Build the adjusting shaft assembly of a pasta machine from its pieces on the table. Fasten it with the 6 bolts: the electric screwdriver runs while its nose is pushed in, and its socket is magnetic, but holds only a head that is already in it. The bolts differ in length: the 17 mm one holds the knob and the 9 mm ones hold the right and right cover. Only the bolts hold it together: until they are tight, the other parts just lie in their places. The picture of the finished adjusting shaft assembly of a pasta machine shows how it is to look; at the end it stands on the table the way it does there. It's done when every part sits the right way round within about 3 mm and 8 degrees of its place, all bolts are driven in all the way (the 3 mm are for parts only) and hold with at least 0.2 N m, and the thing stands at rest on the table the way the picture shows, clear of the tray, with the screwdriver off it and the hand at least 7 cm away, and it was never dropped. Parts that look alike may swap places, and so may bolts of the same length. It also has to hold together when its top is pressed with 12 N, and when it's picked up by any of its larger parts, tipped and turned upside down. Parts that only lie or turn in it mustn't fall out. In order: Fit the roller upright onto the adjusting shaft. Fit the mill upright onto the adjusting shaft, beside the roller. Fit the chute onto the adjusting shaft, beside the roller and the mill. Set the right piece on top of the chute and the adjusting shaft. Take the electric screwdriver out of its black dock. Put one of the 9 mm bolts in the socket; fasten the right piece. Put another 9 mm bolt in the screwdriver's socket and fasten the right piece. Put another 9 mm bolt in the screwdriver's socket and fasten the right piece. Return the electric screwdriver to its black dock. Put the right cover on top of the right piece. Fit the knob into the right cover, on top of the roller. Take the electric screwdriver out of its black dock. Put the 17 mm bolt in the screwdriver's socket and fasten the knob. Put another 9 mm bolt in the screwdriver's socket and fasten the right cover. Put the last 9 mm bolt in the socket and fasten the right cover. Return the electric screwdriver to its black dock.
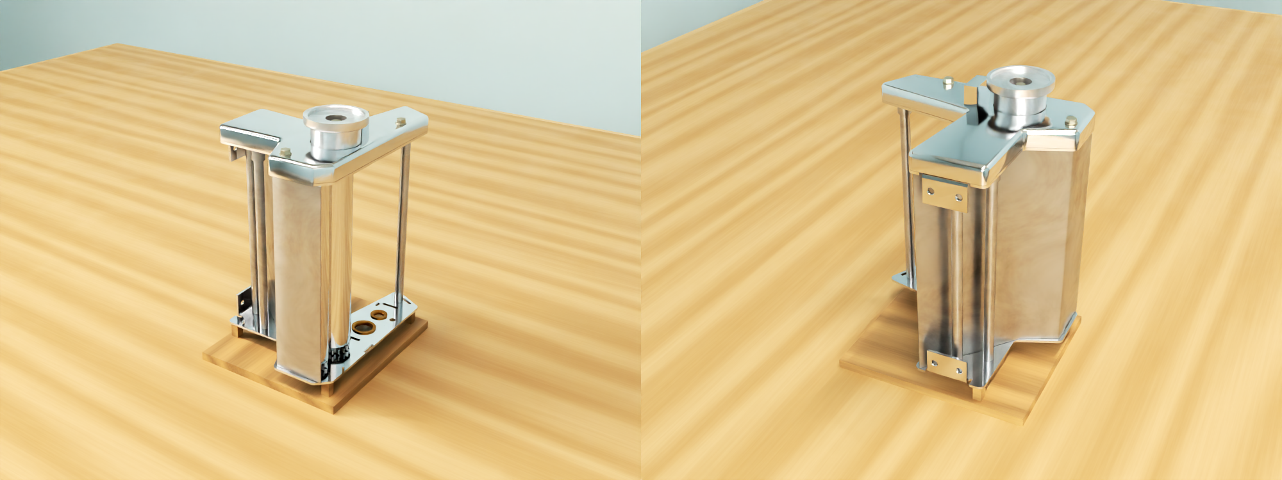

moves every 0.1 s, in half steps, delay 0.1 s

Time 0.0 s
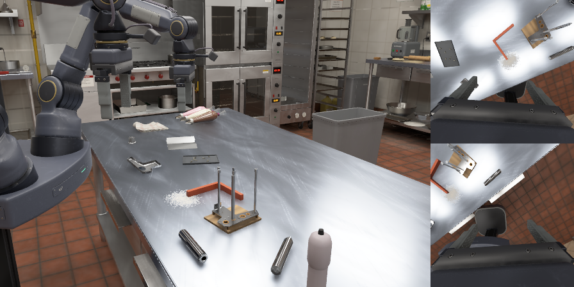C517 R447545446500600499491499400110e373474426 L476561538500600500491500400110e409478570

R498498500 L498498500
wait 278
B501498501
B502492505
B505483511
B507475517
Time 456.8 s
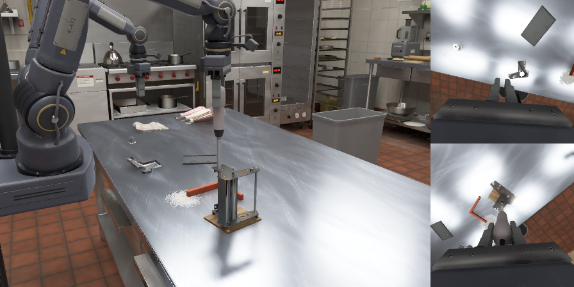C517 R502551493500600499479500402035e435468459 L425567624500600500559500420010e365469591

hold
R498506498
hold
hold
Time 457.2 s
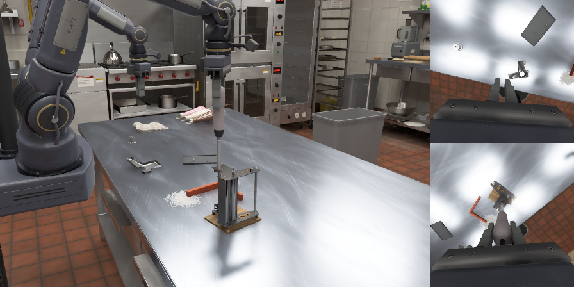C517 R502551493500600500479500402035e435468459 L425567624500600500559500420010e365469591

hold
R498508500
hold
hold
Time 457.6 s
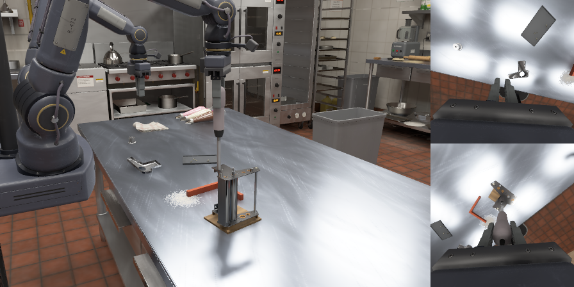C517 R502551493500600500480500402035e435468459 L424567624500600500559500420010e365469591

R498506498
hold
hold
hold
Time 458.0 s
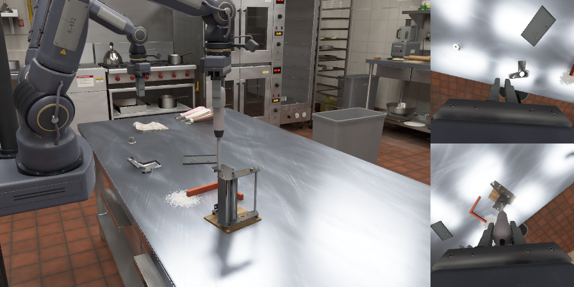C517 R502551493500600500479500402035e435468459 L425567624500600500559500420010e365469591

hold
hold
Re506504494
hold
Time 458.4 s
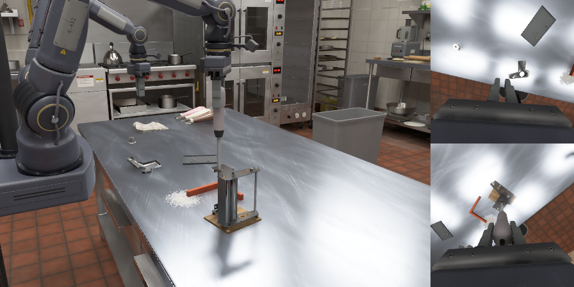C517 R502551493500600500479500402035e435468459 L425567624500600500559500420010e365469591

hold
L500498500
hold
hold
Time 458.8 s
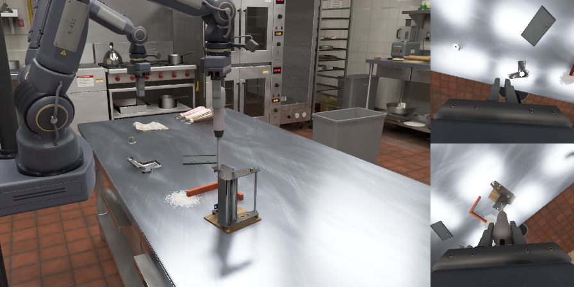C517 R502551493500600500479500402035e436468458 L425567624500600500559500420010e365469591

hold
hold
hold
hold
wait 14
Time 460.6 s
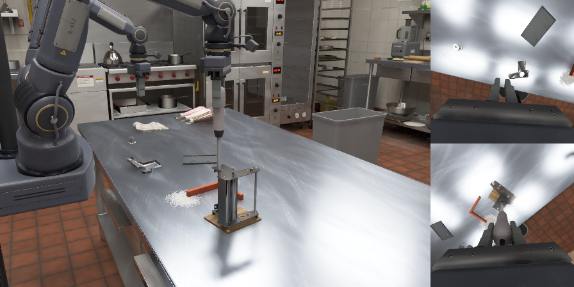C517 R502551493500600500479500402035e436468458 L425567624500600500559500420010e366469592

hold
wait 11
R496494500
R496470500
R490454495
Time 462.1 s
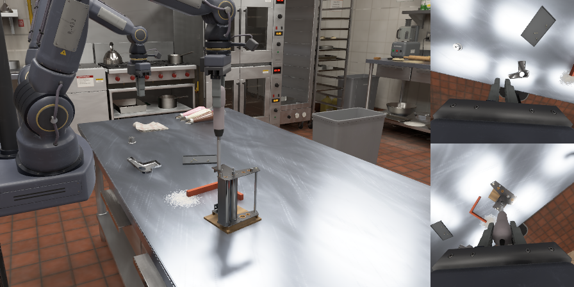C517 R501550493500600499479500402035e436468458 L425567624500600500559500420010e366469592

R475442488
R456448477
R438454466
R433462462 L498500498
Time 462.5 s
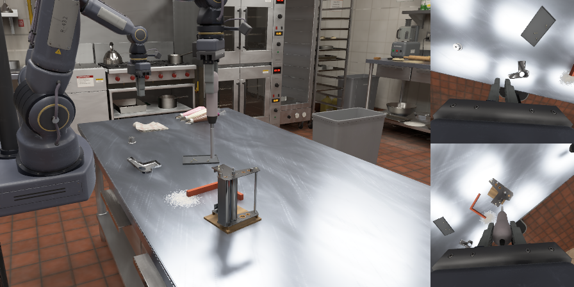C517 R494539489500600500479500402035e427465451 L425567624500600499559500420010e365469591

R442470466
R460480479
R481490491
hold
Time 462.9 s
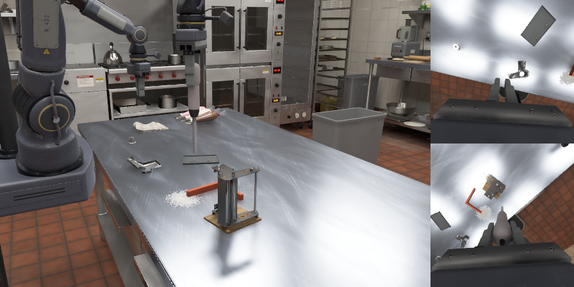C517 R485535485500600500479500402035e419465444 L425567624500600500559500420010e365469591

R498498498
hold
hold
hold
